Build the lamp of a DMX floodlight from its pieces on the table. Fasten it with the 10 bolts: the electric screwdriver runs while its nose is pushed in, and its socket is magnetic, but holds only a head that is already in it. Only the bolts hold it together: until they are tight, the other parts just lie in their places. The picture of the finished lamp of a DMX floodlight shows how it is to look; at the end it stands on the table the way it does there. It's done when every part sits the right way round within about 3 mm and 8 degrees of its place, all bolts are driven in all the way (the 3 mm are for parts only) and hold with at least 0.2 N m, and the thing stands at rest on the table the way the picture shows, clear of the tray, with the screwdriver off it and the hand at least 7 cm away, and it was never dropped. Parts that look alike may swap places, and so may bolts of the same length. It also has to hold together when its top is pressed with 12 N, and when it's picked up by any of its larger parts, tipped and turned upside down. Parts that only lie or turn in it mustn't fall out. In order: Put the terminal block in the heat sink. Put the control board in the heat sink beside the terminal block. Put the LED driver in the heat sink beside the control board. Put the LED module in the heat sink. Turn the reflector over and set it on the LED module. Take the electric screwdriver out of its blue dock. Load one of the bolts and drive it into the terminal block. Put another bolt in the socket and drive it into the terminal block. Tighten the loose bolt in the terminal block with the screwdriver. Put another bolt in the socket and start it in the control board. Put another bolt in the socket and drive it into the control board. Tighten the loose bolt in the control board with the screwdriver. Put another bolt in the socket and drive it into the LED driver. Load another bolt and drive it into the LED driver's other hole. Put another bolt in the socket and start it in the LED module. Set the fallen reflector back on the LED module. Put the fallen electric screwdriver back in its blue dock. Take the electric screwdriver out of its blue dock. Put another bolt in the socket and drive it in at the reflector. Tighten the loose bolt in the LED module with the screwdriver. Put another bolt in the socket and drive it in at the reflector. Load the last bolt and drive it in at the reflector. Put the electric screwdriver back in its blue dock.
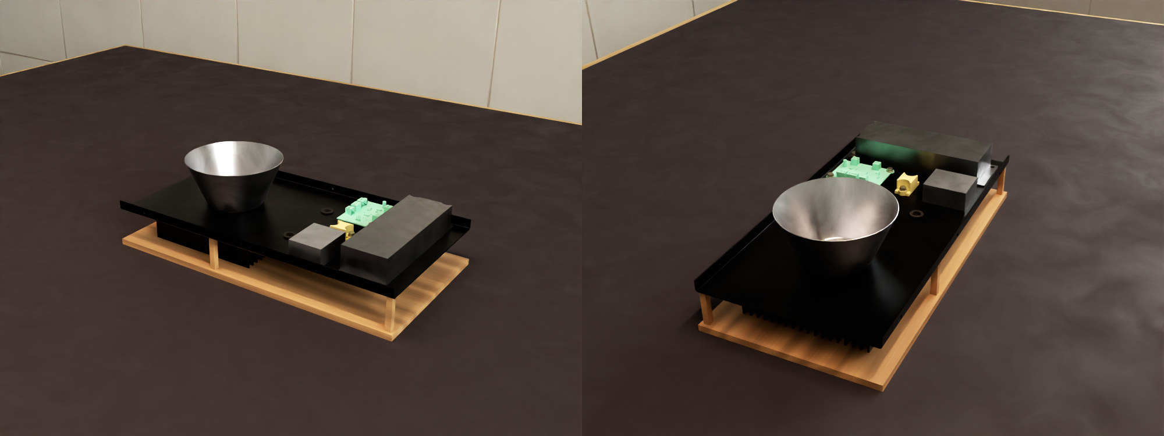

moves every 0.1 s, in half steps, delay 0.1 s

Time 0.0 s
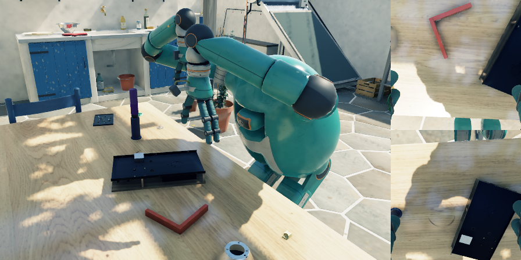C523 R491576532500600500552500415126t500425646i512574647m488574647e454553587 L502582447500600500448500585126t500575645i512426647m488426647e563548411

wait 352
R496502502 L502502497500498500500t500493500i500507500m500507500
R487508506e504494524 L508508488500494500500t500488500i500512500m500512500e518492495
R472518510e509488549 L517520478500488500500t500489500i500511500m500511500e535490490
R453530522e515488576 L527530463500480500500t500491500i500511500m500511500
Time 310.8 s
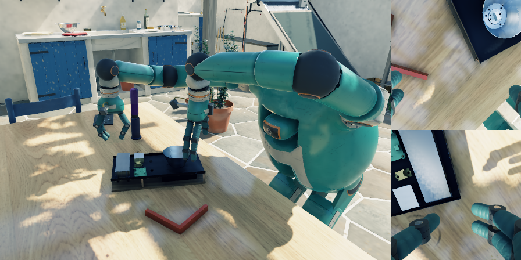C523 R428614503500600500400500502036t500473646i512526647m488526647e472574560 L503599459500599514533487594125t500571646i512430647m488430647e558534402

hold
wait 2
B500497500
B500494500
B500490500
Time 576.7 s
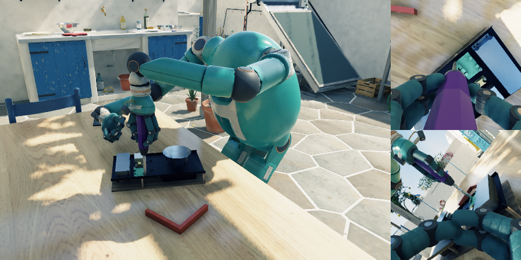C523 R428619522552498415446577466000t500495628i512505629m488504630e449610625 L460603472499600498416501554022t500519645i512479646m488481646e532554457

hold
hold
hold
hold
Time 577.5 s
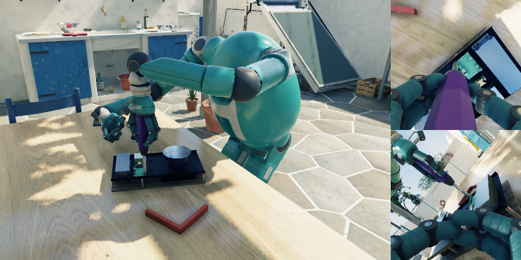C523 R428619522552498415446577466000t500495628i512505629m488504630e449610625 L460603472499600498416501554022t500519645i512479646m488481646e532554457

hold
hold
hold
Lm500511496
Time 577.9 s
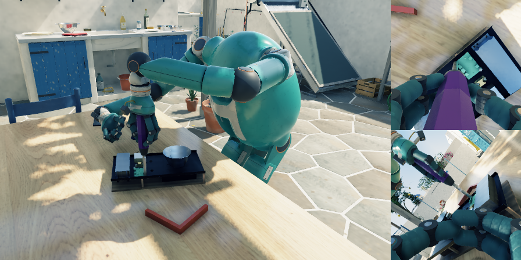C523 R428619522552498415446577466000t500495628i512505629m488504630e449610625 L460603472499600498416501554022t500519645i512479646m488481646e532554457

hold
hold
hold
Lt500483493
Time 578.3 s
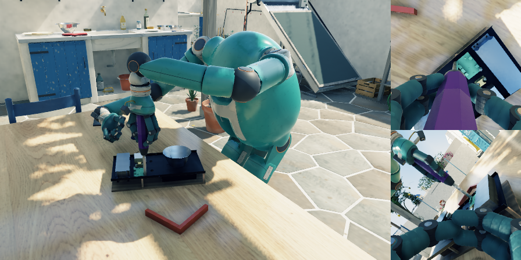C523 R428619522552498415446577466000t500495628i512505629m488504630e449610625 L460603472499600498416501554022t500519645i512479646m488481646e532554457

hold
hold
hold
Li500515495m500512496
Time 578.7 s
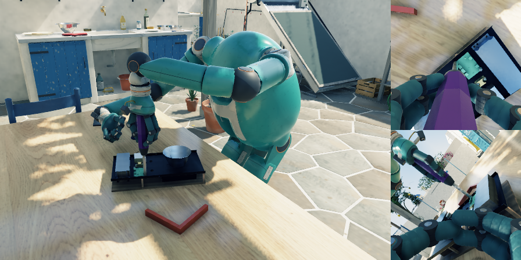C523 R428619522552498415446577466000t500495628i512505629m488504630e449610625 L460603472499600498416501554022t500519645i512479646m488481646e532554456

hold
hold
hold
hold
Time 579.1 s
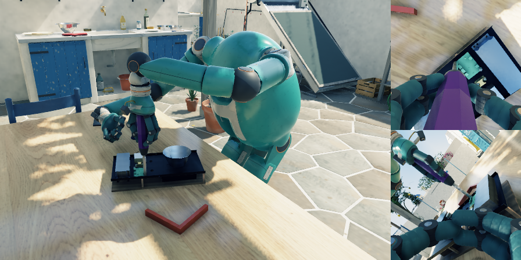C523 R428619522552498415446577466000t500495628i512505629m488504630e449610625 L460603472499600498416501554022t500519645i512479646m488481646e532554457

hold
hold
hold
hold
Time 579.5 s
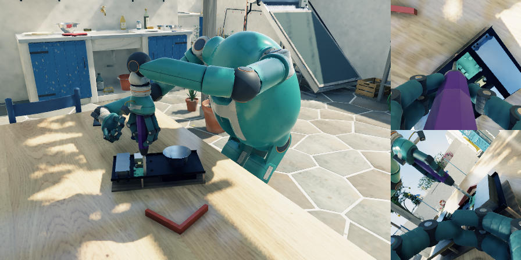C523 R428619522552498415446577466000t500495628i512505629m488504630e449610625 L460603472499600498416501554022t500519645i512479646m488481646e532554457

hold
hold
hold
hold
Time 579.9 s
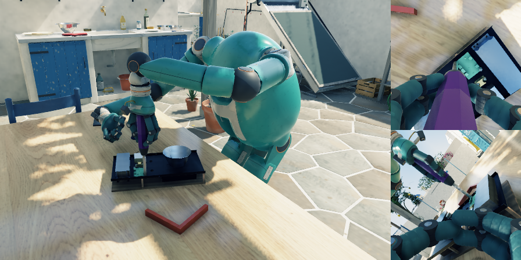C523 R428619522552498415446577466000t500495628i512505629m488504630e449610625 L460603472499600498416501554022t500519645i512479646m488481646e532554457

hold
L500500500
L500488500
L498480503
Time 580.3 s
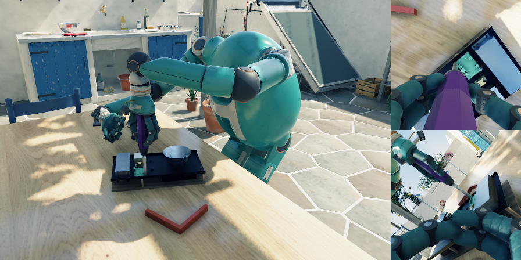C523 R428619522552498415446577466000t500495628i512505629m488504630e449610625 L460603472500600498416501554022t500519645i512479646m488481646e532554457

L489474510
L477478521499500502500
L469492532497500501500
L465500535
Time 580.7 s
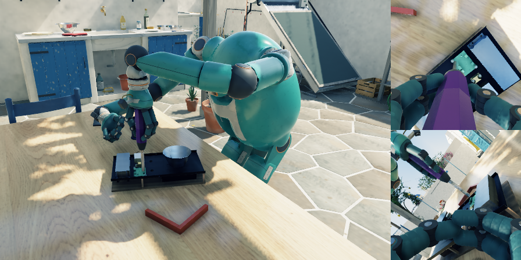C523 R428619521552498415446577466000t500495628i512505629m488504630e449610625 L458599474500600498416501554023t500519645i512479646m488481646e529552458

L466498533
L473502527
L480506520499500502500
L488504511
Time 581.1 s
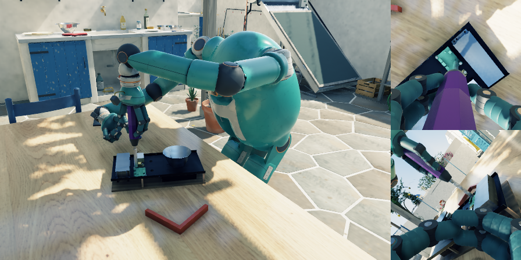C523 R428619521552498415446577466000t500495628i512505629m488504630e449610625 L450599481500600497416502554023t500519645i512479646m488481646e522552463

Lm500511496
hold
hold
hold
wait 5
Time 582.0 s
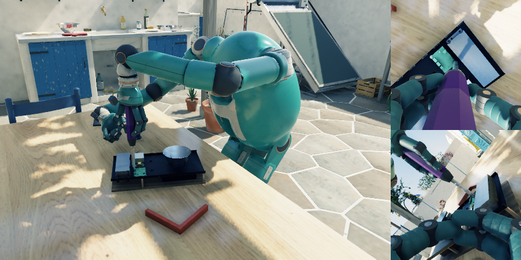C523 R428619521552498415446577466000t500495628i512505629m488504630e449610625 L449600483499600496416501554023t500519645i512479646m488481646e520553464

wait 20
L502500501
L503504499
L503510499
L502512501
L502512501
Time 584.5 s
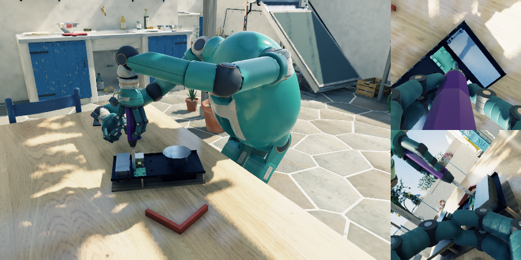C523 R428619521552498415446577466000t500495628i512505629m488504630e449610625 L449601483499600496416501554022t500519645i512479646m488481646e521553464

L500512500
L501510498m500512496
L501510498
L501510498
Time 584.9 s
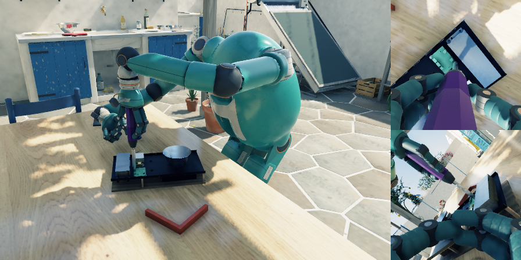C523 R428619522552498415446577466000t500495628i512505629m488504630e449610625 L449602483499600496416501554022t500519645i512479646m488481646e521554464

hold
L500510500
hold
L501510498
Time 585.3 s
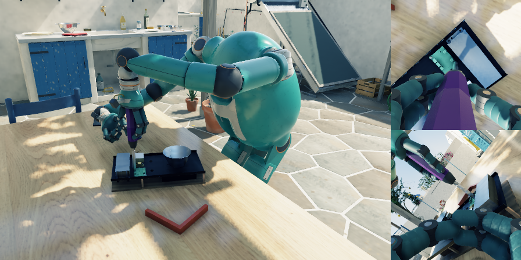C523 R428619522552498415446577466000t500495628i512505629m488504630e449610625 L449602483499600496416501554022t500519645i512479646m488481646e521554464

L501510498
hold
L500512500
hold
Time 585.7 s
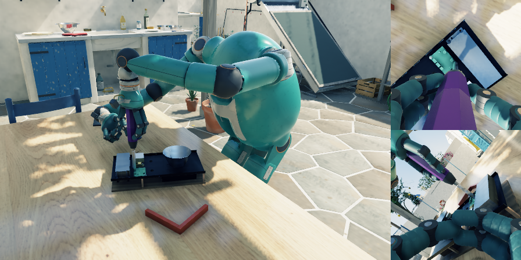C523 R428619522552498415446577466000t500495628i512505629m488504630e449610625 L449603483499600496416501554022t500519645i512479646m488481646e521554464

hold
L501510498t500483493
hold
hold
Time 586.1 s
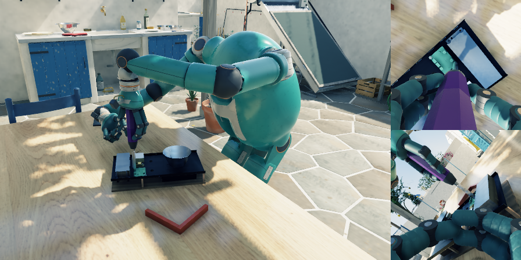C523 R428619522552498415446577466000t500495628i512505629m488504630e449610625 L449603483499600496416501554022t500519645i512479646m488481646e521554464

L501512498
hold
hold
hold
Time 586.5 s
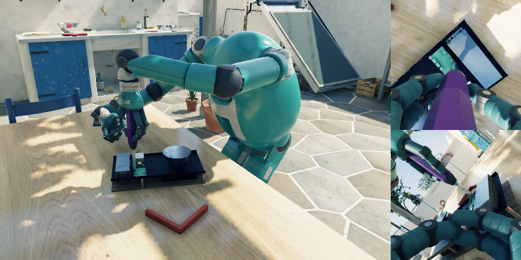C523 R428619522552498415446577466000t500495628i512505629m488504630e449610625 L449603483499600496416501554022t500519645i512479646m488481646e521554464

hold
hold
hold
hold
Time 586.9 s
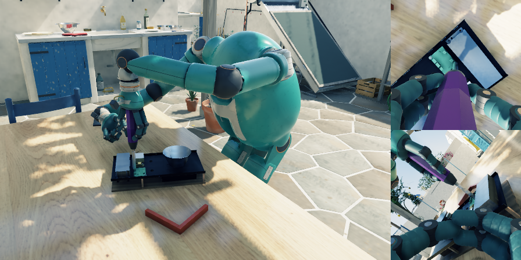C523 R428619522552498415446577466000t500495628i512505629m488504630e449610625 L449603483499600496416501554022t500519645i512479646m488481646e521554464

hold
hold
L501512498
hold
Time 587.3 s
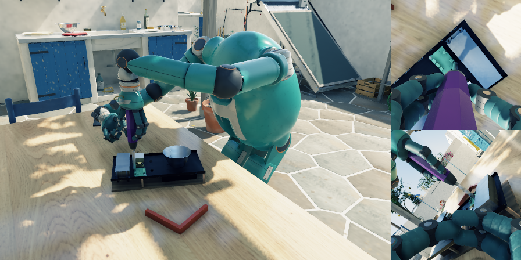C523 R428619522552498415446577466000t500495628i512505629m488504630e449610625 L449603483499600496416501554022t500519645i512479646m488481646e521554464

hold
Lt500482493
hold
L501512498
hold
hold
hold
hold
Lt500483493
hold
hold
hold
Lt500482493
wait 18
Lm500511497
hold
hold
hold
Lt500483493
hold
hold
hold
hold
hold
hold
hold
hold
hold
hold
hold
L501510498
L503502499
L503490499
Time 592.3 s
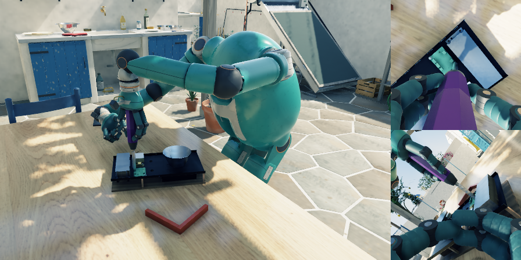C523 R428619522552498415446577466000t500495628i512505629m488504630e449610625 L449603483499600496416501554022t500519645i512479646m488481646e521554464

L501480498
L498466499503500499500m500512496
L498438499507500500500
L499426502512500500500
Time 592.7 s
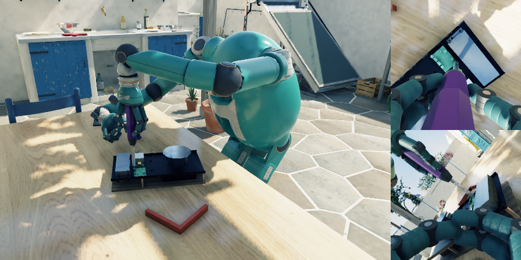C523 R428619521552498415446577466000t500495628i512505629m488504630e449610625 L449598482499600498416500554023t500519645i512479646m488480646e521552464

L490424515513500502500m500511496
L476432532516500501500e476464525
L462452551516502501500t500484493e465466539
L451472564513502502500
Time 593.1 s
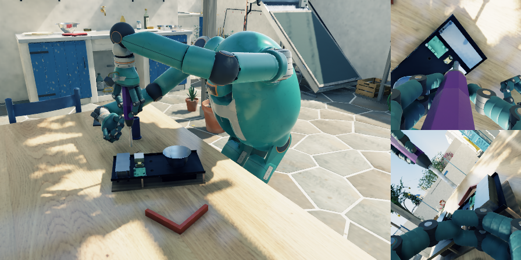C523 R428619521552498415446577466000t500495628i512505629m488504630e449610625 L446583487498600509416494554023t500519645i512479646m488480646e518545467

L448482569512500500500
L448486569513498502500
L451482568513500502500
L455484561513500502500
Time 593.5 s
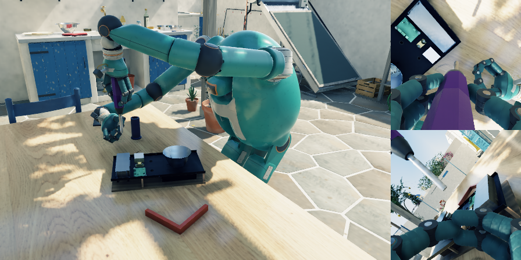C523 R428619521552498415446577466000t500495628i512505629m488504630e449609625 L435579502497598519416488553023t500519644i512479646m488481646e508542478

L465488546509500501500
L476492530506500502500
L488494514
hold
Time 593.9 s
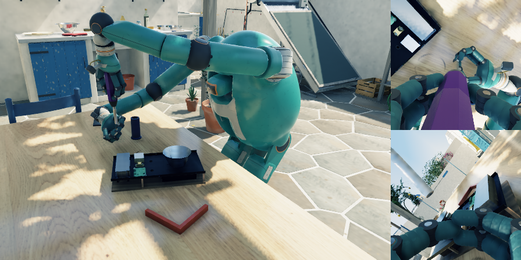C523 R428619521552498415446577466000t500495628i512505629m488504630e449609625 L428577510497597524416485552023t500519644i512479646m488481646e501540489

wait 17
Lm500512496
hold
hold
hold
hold
hold
hold
hold
hold
hold
hold
hold
hold
hold
hold
hold
hold
Lt500484494
hold
hold
hold
